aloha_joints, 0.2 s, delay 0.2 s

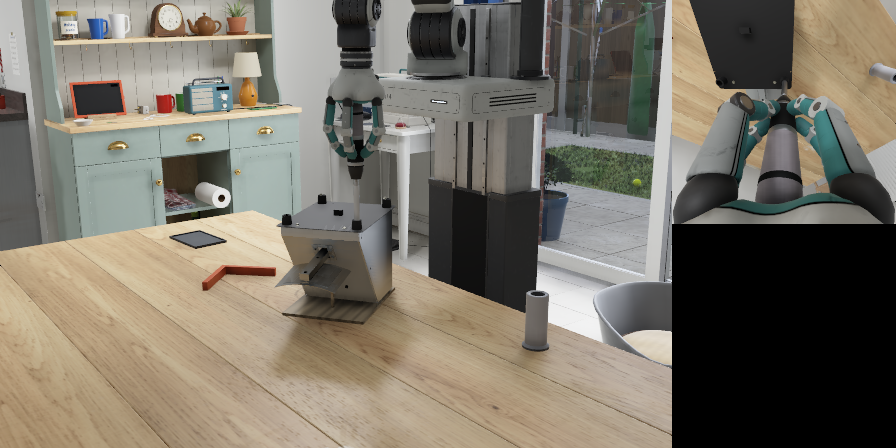R joints -33 26 108 -1 46 -38, 493 278 341, 2 -1 -100, 31 95 -1, 25, tips 0 -21 146, 19 -7 147, 12 15 146, -12 16 146, -20 -7 147. Torso joints 835. Base. Camera 1339 1481 571, -54 -81 -24, -83 56 -2
[-0.577, 0.448, 1.878, -0.022, 0.805, -0.657, 0.16, 0.000, -0.021, 0.146, 0.019, -0.007, 0.147, 0.012, 0.015, 0.146, -0.012, 0.016, 0.146, -0.020, -0.007, 0.147, 0.835, 0.000, 0.000, 0.000]

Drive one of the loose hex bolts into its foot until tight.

[-0.573, 0.446, 1.887, -0.023, 0.797, -0.661, 0.06, -0.002, -0.001, 0.134, -0.009, 0.000, 0.130, -0.001, -0.003, 0.132, 0.003, -0.006, 0.130, 0.011, -0.001, 0.127, 0.835, 0.000, 0.000, 0.000]
